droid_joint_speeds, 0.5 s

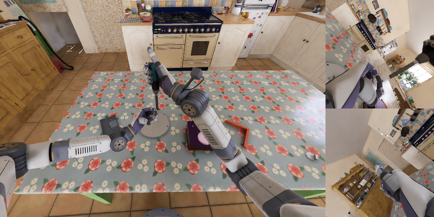R joints 32 13 -34 119 37 -32 87, 513 89 1168, 0 99 11, 98 -1 17, 0, tips 68 94 79, 22 41 71, 5 36 68, -11 34 65, -27 37 67. L joints 51 47 -92 104 86 34 67, 520 19 939, 8 -98 17, -100 -8 0, 0, tips 18 -41 106, 19 -53 107, 6 -45 63, -10 -43 56, -22 -42 51. Torso joints 679. Base. Camera 130 0 1390, 68 0 -73, 0 -100 0

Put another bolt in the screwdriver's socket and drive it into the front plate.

[-0.02, 0.01, -0.01, 0.00, 0.00, 0.02, -0.02, 1.00, 0.000, 0.000, 0.000, 0.000, 0.000, 0.000, 0.000, 0.000, 0.000, 0.000, 0.000, 0.000, 0.000, 0.000, 0.000, 0.00, 0.00, 0.00, 0.00, 0.00, 0.00, 0.00, 1.00, -0.002, 0.002, 0.001, 0.000, 0.000, 0.000, 0.000, 0.000, 0.000, 0.000, 0.000, 0.000, 0.000, 0.000, 0.000, 0.000, 0.000, 0.000, 0.000]
